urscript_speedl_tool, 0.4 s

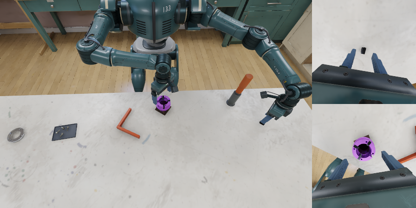R 25 614 466, 0 100 0, -68 0 -73, 100. L 547 671 366, 0 100 -1, 70 1 71, 48. Base. Camera 724, -1 83 56, 100 1 0

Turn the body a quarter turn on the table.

speedl(in_tool([0.003, 0.000, 0.005, 0.00, 0.00, 0.01]), a=5) # right
rq_move(24) # right
speedl(in_tool([0.000, 0.000, 0.002, 0.00, 0.00, 0.00]), a=5) # left
rq_move(144) # left
set_base([0.000, 0.000, 0.000])
